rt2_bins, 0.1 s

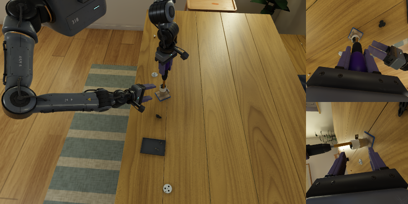R 467 -24 95, 26 85 -45, 1 -47 -88, 60. L 500 49 215, -1 0 -100, -17 -99 0, 34. Base. Camera 851 -548 918, -33 47 -81, 82 58 0

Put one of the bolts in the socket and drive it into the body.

0 128 128 128 128 128 128 92 128 128 128 128 128 128 255 128 128 128
